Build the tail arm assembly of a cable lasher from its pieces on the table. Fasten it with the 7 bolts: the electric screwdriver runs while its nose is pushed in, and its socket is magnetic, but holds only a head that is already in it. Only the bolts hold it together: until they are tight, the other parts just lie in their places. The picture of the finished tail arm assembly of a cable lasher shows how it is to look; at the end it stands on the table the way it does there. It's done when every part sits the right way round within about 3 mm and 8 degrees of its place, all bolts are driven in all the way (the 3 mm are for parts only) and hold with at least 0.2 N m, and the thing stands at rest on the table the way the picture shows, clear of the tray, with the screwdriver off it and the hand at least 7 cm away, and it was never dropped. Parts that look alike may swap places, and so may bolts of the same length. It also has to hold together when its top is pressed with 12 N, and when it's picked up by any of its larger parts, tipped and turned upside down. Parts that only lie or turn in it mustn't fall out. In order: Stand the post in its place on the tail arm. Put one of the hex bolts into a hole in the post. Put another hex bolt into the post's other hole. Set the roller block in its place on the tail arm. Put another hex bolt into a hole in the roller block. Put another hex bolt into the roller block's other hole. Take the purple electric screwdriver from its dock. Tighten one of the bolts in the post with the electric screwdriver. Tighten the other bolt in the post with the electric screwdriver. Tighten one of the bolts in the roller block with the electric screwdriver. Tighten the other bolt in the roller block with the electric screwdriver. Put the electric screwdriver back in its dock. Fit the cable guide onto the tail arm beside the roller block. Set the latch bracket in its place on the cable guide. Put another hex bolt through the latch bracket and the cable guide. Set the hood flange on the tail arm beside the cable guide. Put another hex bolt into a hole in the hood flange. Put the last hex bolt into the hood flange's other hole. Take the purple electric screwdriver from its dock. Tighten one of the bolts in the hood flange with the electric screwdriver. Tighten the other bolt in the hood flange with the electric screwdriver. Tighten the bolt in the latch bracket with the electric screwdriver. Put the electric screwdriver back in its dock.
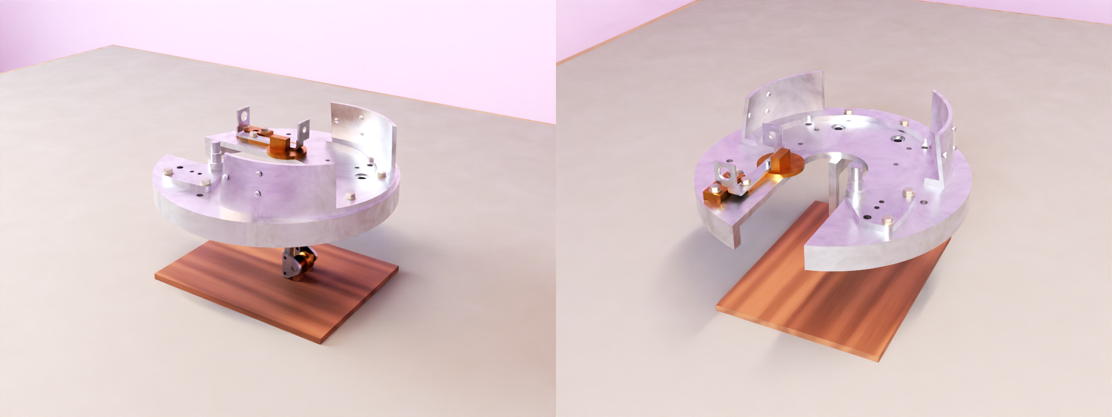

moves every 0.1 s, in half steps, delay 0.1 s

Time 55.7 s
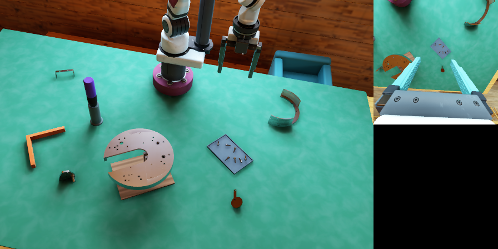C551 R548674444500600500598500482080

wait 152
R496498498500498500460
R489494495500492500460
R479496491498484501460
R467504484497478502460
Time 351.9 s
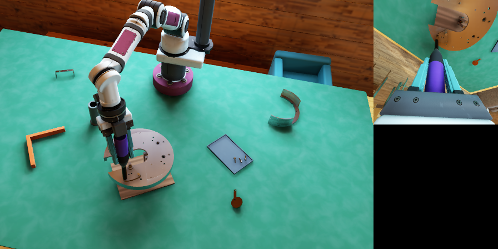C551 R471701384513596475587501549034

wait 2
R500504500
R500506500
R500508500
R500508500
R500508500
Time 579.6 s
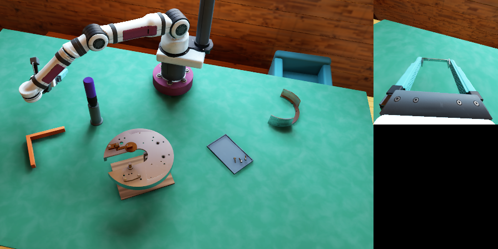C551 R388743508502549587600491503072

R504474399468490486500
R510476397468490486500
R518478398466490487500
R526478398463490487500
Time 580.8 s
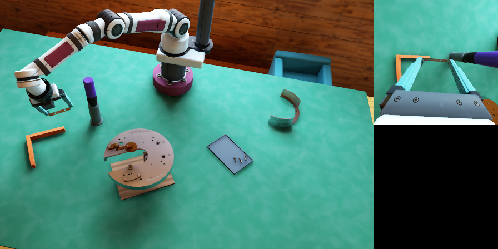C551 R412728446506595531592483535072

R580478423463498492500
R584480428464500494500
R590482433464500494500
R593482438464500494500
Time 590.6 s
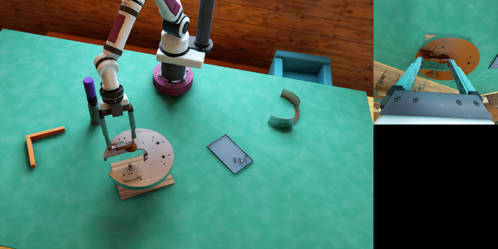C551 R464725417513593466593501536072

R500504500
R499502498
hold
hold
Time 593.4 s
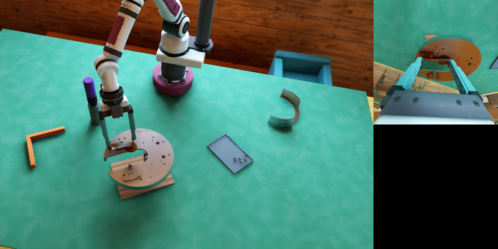C551 R464727417513593466593501536072

R503506498
hold
R500504497
R498504497
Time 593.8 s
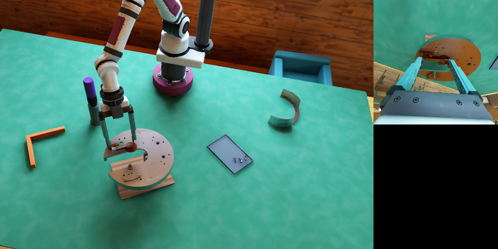C551 R464727417513593466593500536072

hold
R495504496
hold
R494504499
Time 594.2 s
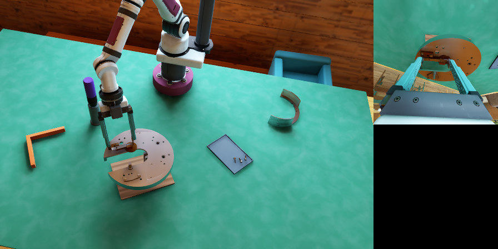C551 R464727417513593466593500537072

R497502502
R500504503
R502504503
R505504504
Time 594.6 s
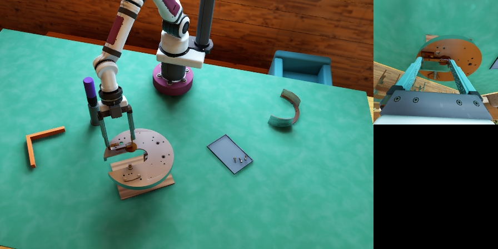C551 R463727417513593466593501536072

R505504504
R505504504
R507504503
hold
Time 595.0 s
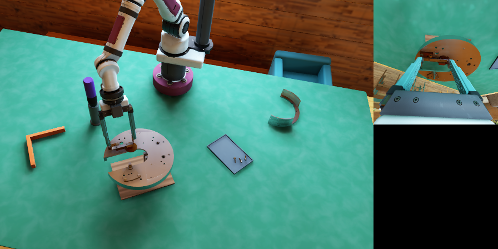C551 R464727418513593466593501536072

R503504498
hold
R500504497
R501504494
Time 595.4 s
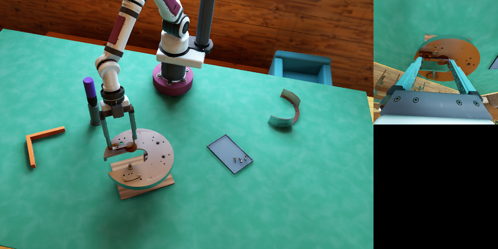C551 R465727417513593466593501536072

hold
R499504496
hold
R500504493
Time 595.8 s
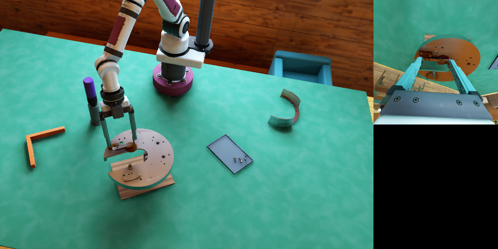C551 R465727417513593467593500537072

R496504491
hold
R498502494
R499502498497498502500
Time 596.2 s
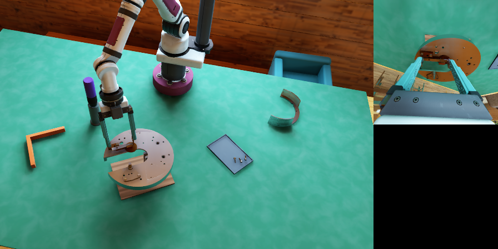C551 R464727417513594467593500537072

R500502503498496501500
R501502504498496501500
R501504504
R500504500
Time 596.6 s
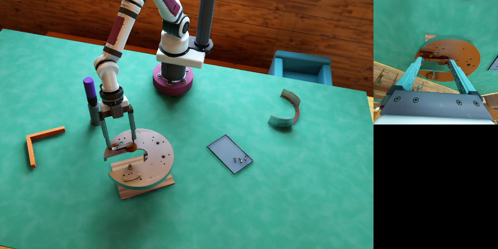C551 R464727417513593466592501539072

R500504500502500499500
R500504500
R500502500500502500500
R500502500501502502500
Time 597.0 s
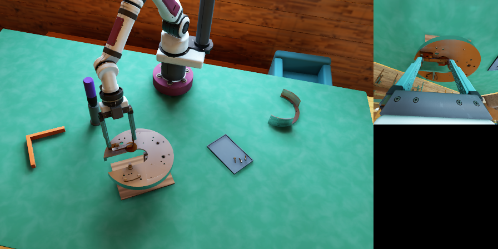C551 R464728417513593466592501538072

R499504498
R497504500500500503500
R498504501501502504500
R498506501
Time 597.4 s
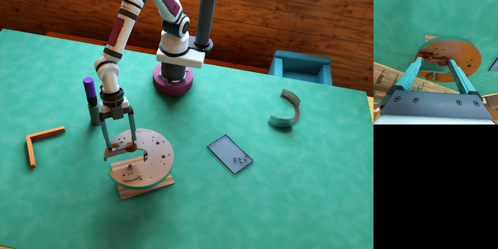C551 R464728417512593466593502538072

hold
hold
hold
R500504500
hold
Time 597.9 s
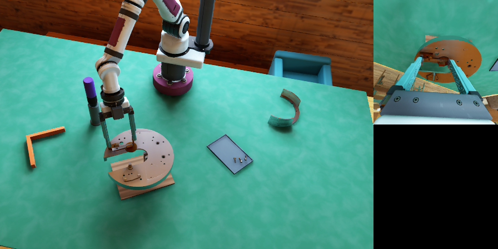C551 R464728417512593467593502537072

R497504500
R497504500500500500500
R498504501
hold
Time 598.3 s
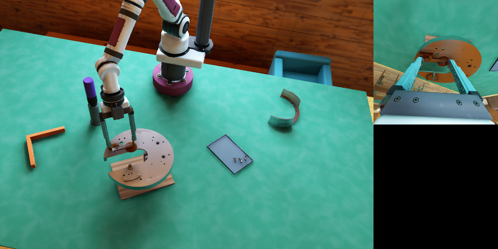C551 R464728417512593467593501538072

R500504503
hold
R501504502
R502504499
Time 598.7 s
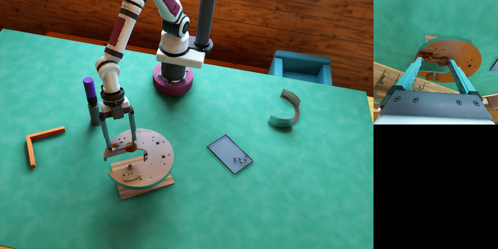C551 R464728417512593466593502537072

hold
R500504497
hold
R498504497
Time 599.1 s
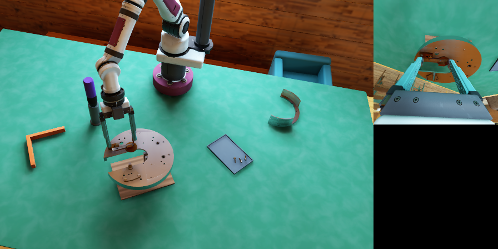C551 R464728417512594467593502538072

hold
R498504497
R496504498
R494504499
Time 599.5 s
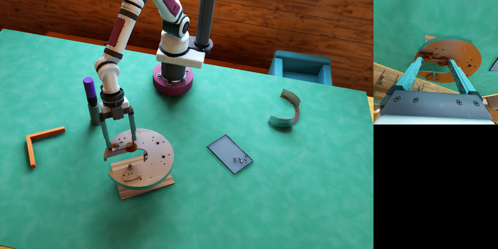C551 R464728417512594467593501538072

R493504500
R494502502
R498502501
R498504501
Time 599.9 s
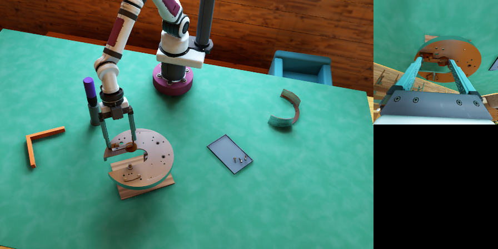C551 R464728417513593466593501537072

hold
R500506500
hold
R498504501
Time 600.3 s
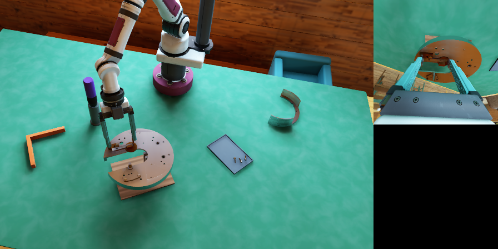C551 R464728417512593466593501537072

R498504504
R499504506
R501504504
hold
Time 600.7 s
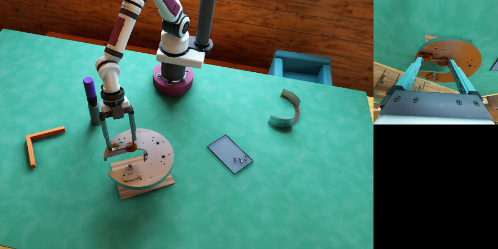C551 R464728417512593466593502537072

R502506506
R505506507
R505506504
hold
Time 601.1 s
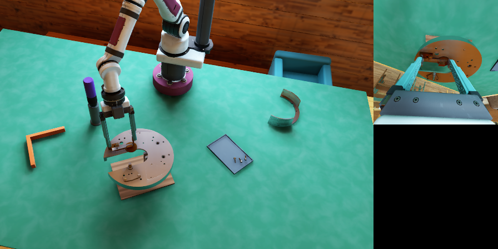C551 R464728417511593465593503537072

R503506500503502500500
R502506499502504499500
R499506498502506499500
R498504497
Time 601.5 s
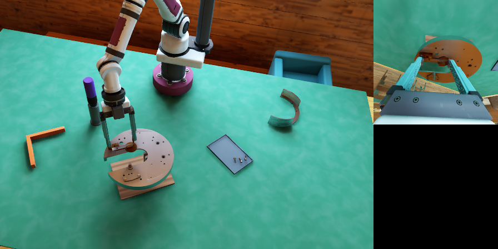C551 R464728417511593466594501534072

R496504498
hold
hold
R499504496
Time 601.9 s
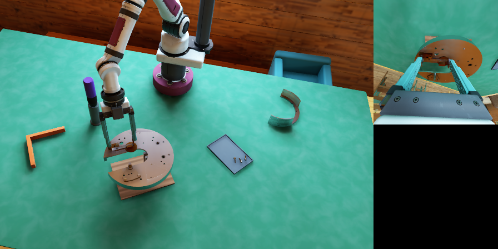C551 R464728417511593466594501534072

R498504494
R495504493
R500500500500500500500
hold
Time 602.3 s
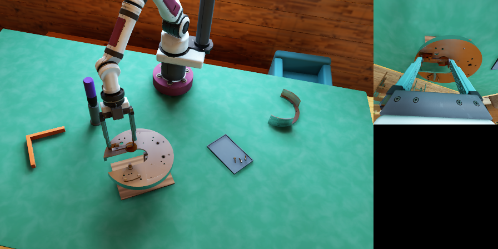C551 R464728417512594467594500534072

hold
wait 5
R500500500500500500514
hold
hold
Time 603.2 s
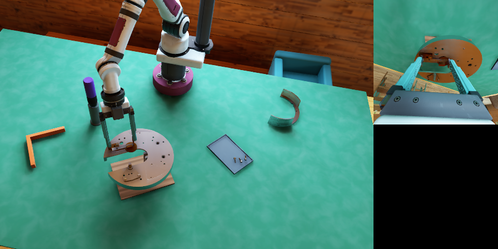C551 R464728417511594467594501534080

hold
R500498500
R498486504
R497472510
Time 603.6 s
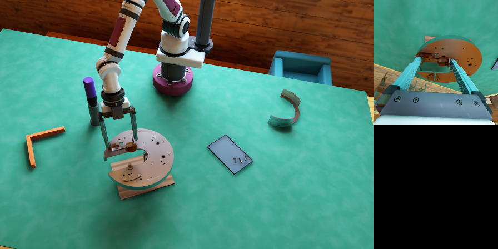C551 R464727417511594467594501534080

R497464512
R495464513
R496476508
hold
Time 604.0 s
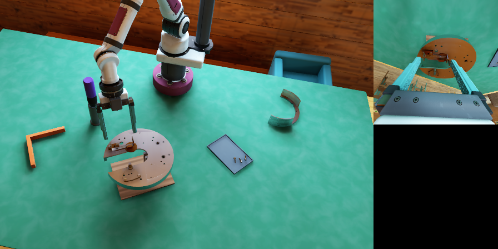C551 R463720420511594467594501534080

hold
hold
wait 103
R500500500500500500460
R508496501501498502460
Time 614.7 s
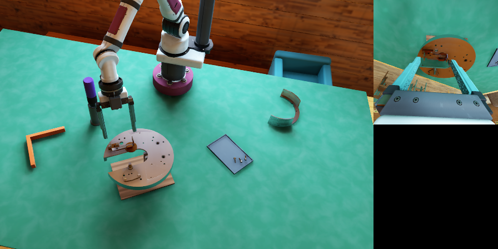C551 R463720420511594467594501534077

R521488502502492503460
R541488503505486504464
R558494503508480504500
R573502502509472506500
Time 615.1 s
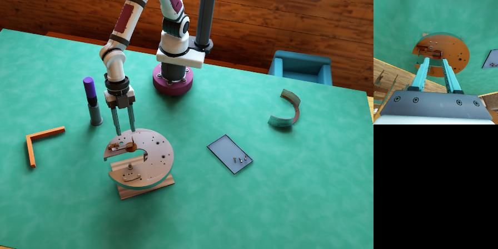C551 R472718420511595471590502543027

R581508503510468507500
R585514506510466507500
R583518507510466507500
R582520505510466507500
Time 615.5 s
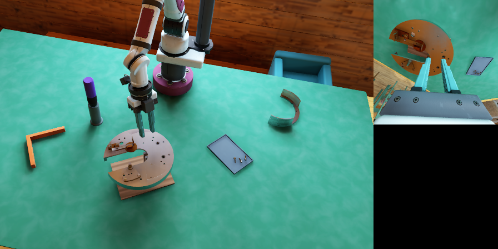C551 R487720421511597480579504561027

R584522504510466507500
R583522502509466509500
R580522502509466509500
R580524502509466509500
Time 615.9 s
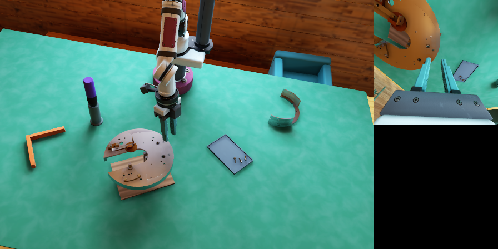C551 R507725423506599490559504581027

R580526502507466510500
R580526499505466511500
R582526501505466511500
R582528501505466511500
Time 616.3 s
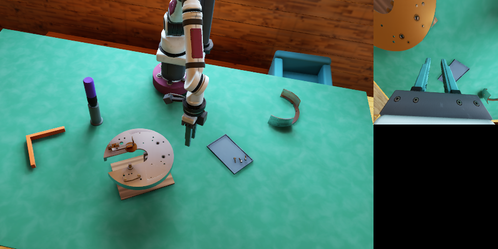C551 R522730423500600496539504592027

R583530500505466511500
R587532502505466511500
R589532500504466512500
R590534499503466510500
